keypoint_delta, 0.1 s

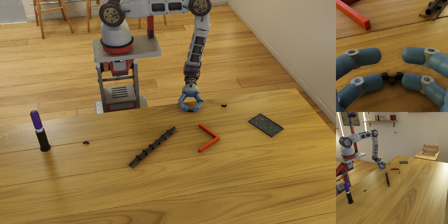R 123 1105 1324, -4 44 -90, -100 1 5, 22, tips 18 -19 131, 18 19 130, -18 20 131, -18 -20 131. Base. Camera 1125, 0 64 76, 100 -1 0

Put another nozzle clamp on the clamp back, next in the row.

R500495500505500500496500500t500501500i500500501m500498499r500502499
